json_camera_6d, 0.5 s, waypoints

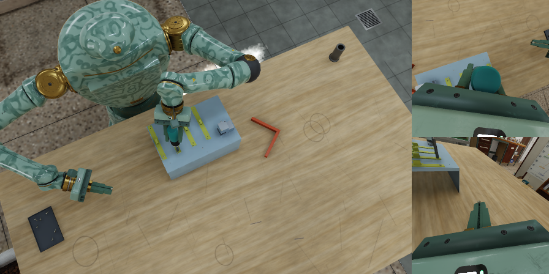R -351 192 1238, 93 25 28, 1 72 -70, 2. L -108 3 1152, -3 74 68, -100 -8 4, 33. Base. Camera 1384, 0 -32 -95
{"right": {"position": [-0.351, 0.192, 1.238], "rotation": [0.376, -0.650, -0.661, 0.014, 0.717, -0.697], "gripper": 0.002}, "left": {"position": [-0.108, 0.003, 1.152], "rotation": [-0.081, 0.672, -0.736, -0.996, -0.078, 0.038], "gripper": 0.033}, "base": [0.000, 0.000, 0.000]}

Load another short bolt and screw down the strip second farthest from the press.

{"right": {"position": [-0.279, 0.153, 1.215], "rotation": [0.184, -0.464, -0.867, -0.126, 0.863, -0.489], "gripper": 0.000}, "left": {"position": [-0.108, 0.003, 1.156], "rotation": [-0.081, 0.682, -0.726, -0.996, -0.080, 0.036], "gripper": 0.000}, "base": [0.000, -0.001, 0.000]}
